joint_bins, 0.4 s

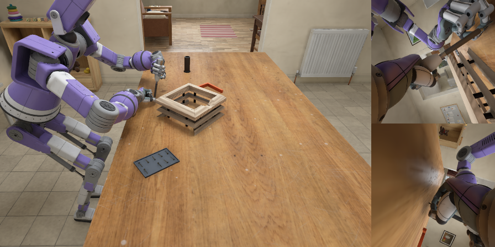R joints 99 36 -100 118 -2 -18 -11, 466 98 13, 79 46 -39, -52 85 -4, 0, tips 18 39 107, 19 52 108, 7 44 70, -10 41 62. L joints 62 44 -25 104 132 -53 -149, 536 69 162, 70 -71 -8, 69 70 -18, 0, tips 35 -66 101, 20 -37 69, 5 -36 69, -9 -32 64. Torso joints 296. Base. Camera 604 -1086 638, 2 83 -56, 100 -2 1

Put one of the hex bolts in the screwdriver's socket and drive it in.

128 128 128 128 128 128 128 0 128 128 128 128 128 128 128 128 128 128 128 128 132 130 130 129 128 127 133 0 129 129 128 128 128 128 128 128 128 127 128 128 128 128 128 128
